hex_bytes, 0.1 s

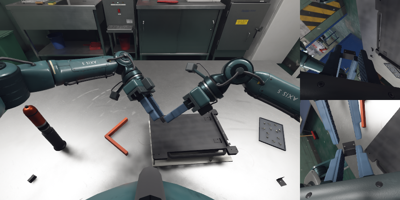R 61 336 276, -73 67 -14, 39 58 72, 23. L 22 344 290, 55 47 -69, 38 59 71, 32. Base. Head 0 44. Camera 1322, 0 69 72, 100 0 0

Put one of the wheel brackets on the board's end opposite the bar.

800800800800800800D2D80280179F800800800B53800800800800800
